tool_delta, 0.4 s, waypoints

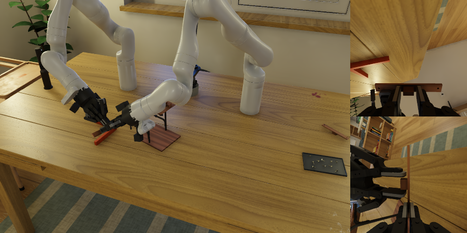R -274 678 957, 64 62 -45, -67 74 7, 3. L -249 665 903, -80 57 18, -40 -28 -87, 27. Camera 814, 0 57 82, 100 1 0

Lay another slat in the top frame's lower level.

R500500500499499501497 L499500501500500500490
